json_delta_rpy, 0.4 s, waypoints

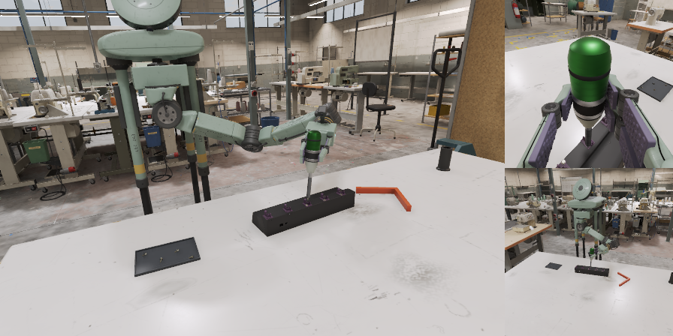R 778 297 193, 67 -70 -25, -71 -70 7, 37. Base. Camera 1391 -131 429, -87 36 -34, 40 92 -6

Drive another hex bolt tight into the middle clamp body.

{"arm": {"position": {"x": 0.3, "y": 0.1, "z": -4.7}, "rotation": {"roll": 0.0, "pitch": -0.1, "yaw": 0.0}, "grip": 0.17}, "base": {"forward": 0.2, "left": 0.1, "turn_left": 0.0}}
